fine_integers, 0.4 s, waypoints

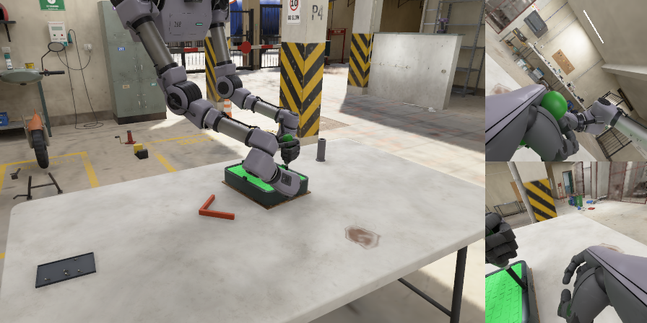R 497 -61 121, -37 59 -72, 90 42 -12, 1, tips 15 35 108, 22 58 110, 5 44 75, -11 40 66, -27 38 59. L 441 -8 235, -22 -98 -1, -98 22 -2, 0, tips 15 -22 123, 19 -28 114, 5 -43 76, -11 -39 75, -26 -36 73. Base. Camera 911 -1068 641, -46 81 -37, 87 50 -1
49682,-6072,12078,-13470,-20000,-3962,60,1534,3533,10817,2185,5795,10979,500,4389,7462,-1131,4014,6589,-2714,3803,5904,44097,-850,23507,10399,-13236,10599,0,1477,-2173,12339,1888,-2798,11437,500,-4303,7609,-1104,-3919,7470,-2650,-3623,7262,0,0,0

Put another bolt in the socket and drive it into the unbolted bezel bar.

49699,-6091,13813,-13464,-20002,-3967,0,1538,3513,10821,2211,5733,10986,500,4393,7395,-1151,4012,6599,-2719,3801,5912,44003,-754,25096,10211,-13283,10609,0,1869,-3999,11932,1792,-1347,10179,500,-4240,7254,-1110,-4034,6522,-2672,-3735,5889,0,1,1
